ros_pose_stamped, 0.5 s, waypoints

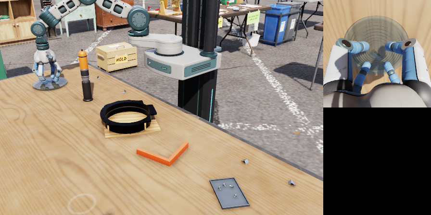R 565 -381 800, -1 0 -100, 67 -74 0, 57, tips 0 -38 157, 38 0 157, 0 38 157, -38 0 157. Base. Camera 1058 1098 1354, -58 -68 -45, -76 65 0
pose: {position: {x: 0.5650, y: -0.3813, z: 0.7999}, orientation: {x: -0.933, y: -0.359, z: 0.003, w: 0.001}}
gripper: {position: 0.0575}
thumb: {thumb_x: 0.0000, thumb_y: -0.0384, thumb_z: 0.1574}
index: {index_x: 0.0380, index_y: 0.0000, index_z: 0.1571}
middle: {middle_x: 0.0000, middle_y: 0.0381, middle_z: 0.1571}
ring: {ring_x: -0.0380, ring_y: 0.0000, ring_z: 0.1571}
base: {forward: 0.0000, left: 0.0000, turn_left: 0.000}

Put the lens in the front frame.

pose: {position: {x: 0.5640, y: -0.3816, z: 0.7939}, orientation: {x: -0.933, y: -0.359, z: 0.002, w: 0.000}}
gripper: {position: 0.0556}
thumb: {thumb_x: 0.0000, thumb_y: -0.0359, thumb_z: 0.1574}
index: {index_x: 0.0362, index_y: 0.0000, index_z: 0.1571}
middle: {middle_x: 0.0000, middle_y: 0.0362, middle_z: 0.1571}
ring: {ring_x: -0.0362, ring_y: 0.0000, ring_z: 0.1572}
